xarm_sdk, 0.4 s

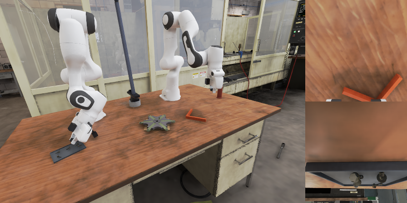R 368 -489 41, 15 -68 -72, 98 22 -1, 13. L 480 401 170, 0 0 -100, 87 -49 0, 30. Camera 1143 -393 473, -84 42 -35, 47 88 -6
right.set_servo_cartesian([368.1, -489.0, 40.6, -179.6, 44.3, 103.1])
right.set_gripper_position(142)
left.set_servo_cartesian([480.0, 401.4, 170.5, 179.9, -0.2, 60.5])
left.set_gripper_position(324)

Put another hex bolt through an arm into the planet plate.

right.set_servo_cartesian([368.7, -493.6, 39.3, -179.8, 44.9, 102.7])
left.set_servo_cartesian([479.9, 401.5, 170.4, 179.9, -0.2, 60.6])
